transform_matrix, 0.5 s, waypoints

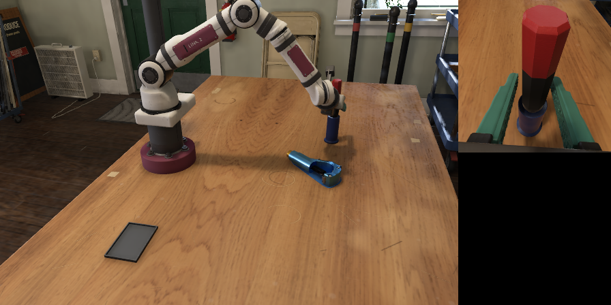R 485 253 115, 14 85 -50, 99 -16 0, 42. Camera 508 -885 581, -29 82 -49, 95 30 -5
matrix: 0.080 0.987 0.140 0.485 0.498 -0.161 0.852 0.253 0.864 0.001 -0.504 0.115; gripper: 0.042

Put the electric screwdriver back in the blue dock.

matrix: 0.080 0.987 0.140 0.479 0.498 -0.161 0.852 0.217 0.864 0.001 -0.504 0.136; gripper: 0.041
